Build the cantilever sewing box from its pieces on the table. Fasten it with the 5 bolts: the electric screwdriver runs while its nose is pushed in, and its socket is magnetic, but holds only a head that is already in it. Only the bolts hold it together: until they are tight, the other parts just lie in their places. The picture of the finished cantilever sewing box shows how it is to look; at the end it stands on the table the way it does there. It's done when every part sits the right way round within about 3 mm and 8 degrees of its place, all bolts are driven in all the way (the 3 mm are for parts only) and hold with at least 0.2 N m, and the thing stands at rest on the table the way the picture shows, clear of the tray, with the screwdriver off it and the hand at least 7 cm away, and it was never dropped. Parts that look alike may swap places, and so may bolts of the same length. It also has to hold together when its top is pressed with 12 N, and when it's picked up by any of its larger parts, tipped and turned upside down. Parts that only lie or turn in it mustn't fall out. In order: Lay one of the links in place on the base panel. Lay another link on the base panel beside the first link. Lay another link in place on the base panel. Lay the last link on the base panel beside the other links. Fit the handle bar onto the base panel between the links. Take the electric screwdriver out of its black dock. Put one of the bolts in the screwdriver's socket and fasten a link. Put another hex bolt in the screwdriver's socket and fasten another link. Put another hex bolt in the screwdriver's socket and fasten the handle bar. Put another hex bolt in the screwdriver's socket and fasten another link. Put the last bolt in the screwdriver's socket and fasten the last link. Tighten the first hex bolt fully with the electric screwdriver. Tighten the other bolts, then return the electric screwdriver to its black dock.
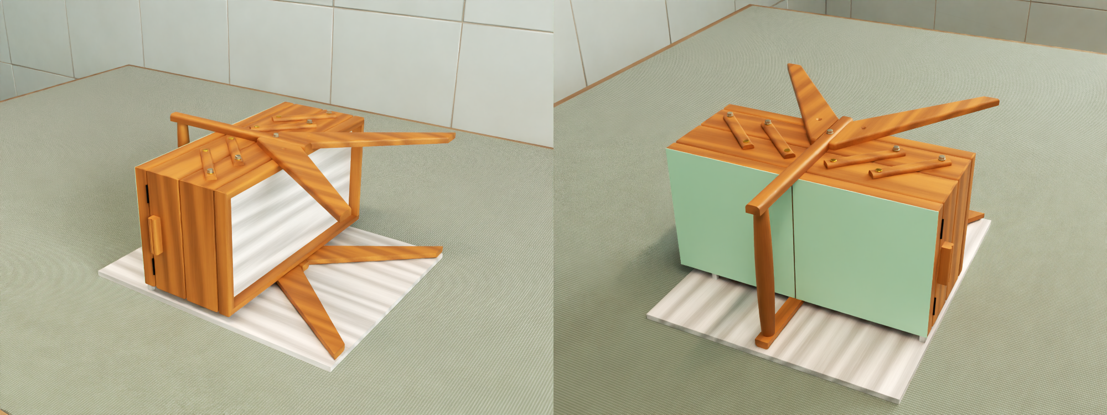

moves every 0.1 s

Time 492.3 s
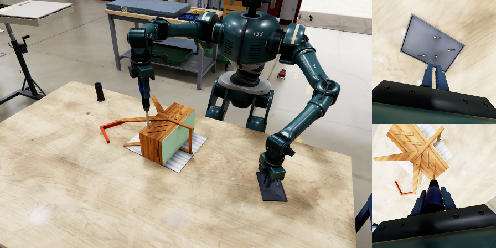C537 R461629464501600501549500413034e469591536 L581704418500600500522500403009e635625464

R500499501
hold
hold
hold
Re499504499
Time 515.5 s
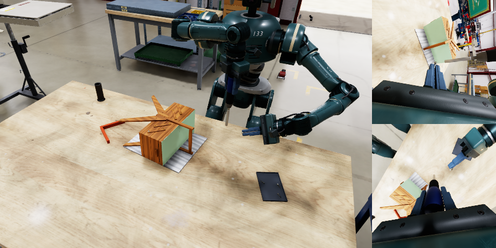C537 R543624464501600501549500413034e496585520 L558664450419547536491429570001e661635476

L495505507489508512500
L496505507489507512500
L496504507489506512500
L496505507488506513500
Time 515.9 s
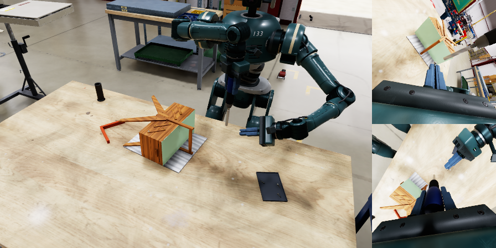C537 R543624464501600501549500413034e496585520 L556666453415537538511443581001e661640478

L497506507488507513500
L497506507488506512500
L496506507488505512500
L496506507488505513500
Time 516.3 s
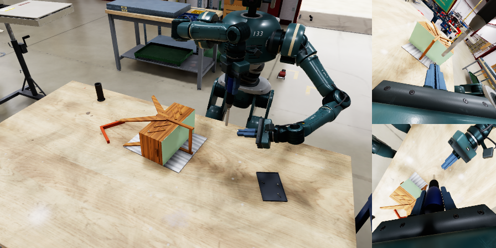C537 R543624464501600501549500413034e496585520 L554669456412528539528463588001e660646481

L496507507488505513500
L496507507488504513500
L496507508488504513500
L494507508488504512500
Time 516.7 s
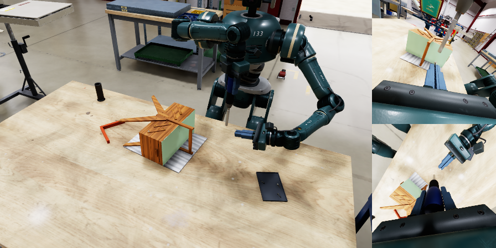C537 R543624464501600501549500413034e496585520 L552672459411518541539486591001e658653485

L489506510489504511500
L485504511491503509500
L483502510495501505500
L486500508
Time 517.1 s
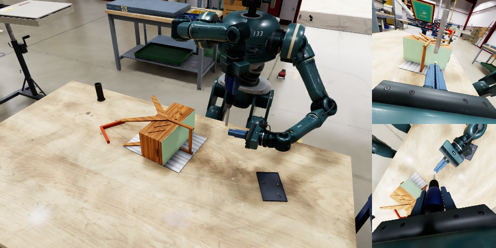C537 R543624464501600501549500413034e496585520 L545674464410512543543501590001e653658487

L492499504
hold
hold
L501500500
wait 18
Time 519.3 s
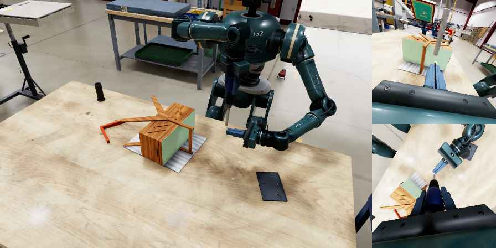C537 R543624464501600501549500413034e496585520 L544673464410513542543501590001e653658487

R503502501
R505504502
R504505501
R502505500
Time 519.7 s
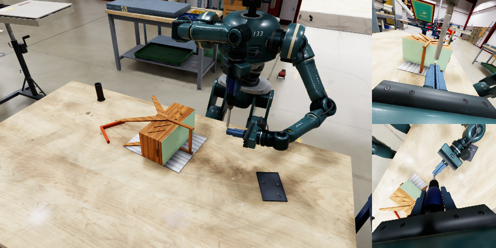C537 R544626464501600501549500413034e496586520 L544673464410513542543501590001e653658487

R500504499
R500502499
R500501500
hold
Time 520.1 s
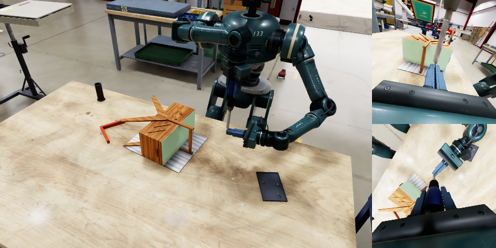C537 R544627464501600501549500413034e496586519 L544673464410513543543501590001e653658487

hold
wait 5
R501500501
R500501501
R499501501
